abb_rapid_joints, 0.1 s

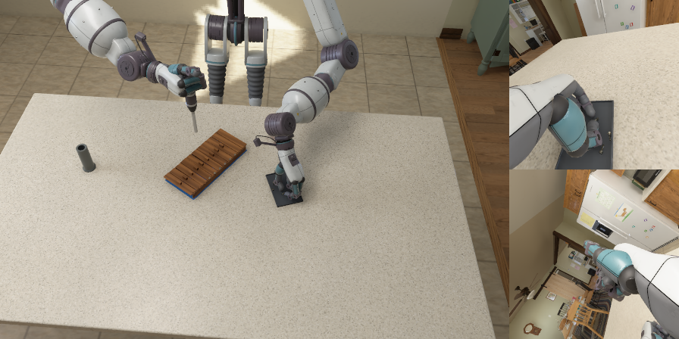R joints 109 46 -120 104 -115 -28 -62, 681 23 511, -26 96 6, 97 26 -3, 0, tips 85 117 98, 32 44 79, 7 43 72. L joints 29 30 -35 93 1 -75 85, 702 248 6, 15 -16 -97, -70 -71 1, 1, tips 24 -43 134, 27 -74 136, 8 -54 93. Torso joints 559. Base. Camera 1721 210 1376, -63 -4 -77, -8 100 1
T_ROB_R: MoveAbsJ [109.2,45.8,-120.2,103.6,-114.9,-28.1,-62.4], vmax, fine, tool0;
T_ROB_R: g_MoveTo 0.0;
T_ROB_R: Set_thumb [85.1,117.0,98.4];
T_ROB_R: Set_index [31.6,44.2,79.5];
T_ROB_R: Set_middle [6.6,42.5,71.8];
T_ROB_L: MoveAbsJ [28.9,29.8,-35.0,93.4,0.9,-74.9,85.1], vmax, fine, tool0;
T_ROB_L: g_MoveTo 1.1;
T_ROB_L: Set_thumb [24.0,-42.6,133.5];
T_ROB_L: Set_index [26.5,-74.3,135.9];
T_ROB_L: Set_middle [8.3,-54.0,92.7];
Set_torso [559.2];
Set_base [0.0,0.0,0.0];

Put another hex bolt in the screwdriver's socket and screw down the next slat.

T_ROB_R: MoveAbsJ [109.5,45.8,-120.4,103.7,-115.1,-27.8,-62.3], vmax, fine, tool0;
T_ROB_R: Set_thumb [83.4,118.2,98.3];
T_ROB_R: Set_index [32.0,46.2,75.6];
T_ROB_R: Set_middle [6.9,46.5,68.9];
T_ROB_L: MoveAbsJ [28.8,29.6,-35.0,92.9,0.6,-74.5,85.2], vmax, fine, tool0;
T_ROB_L: g_MoveTo 0.9;
T_ROB_L: Set_thumb [24.1,-42.6,133.5];
T_ROB_L: Set_index [27.0,-74.2,135.1];
T_ROB_L: Set_middle [8.0,-54.1,92.3];
Set_base [0.1,0.0,0.0];
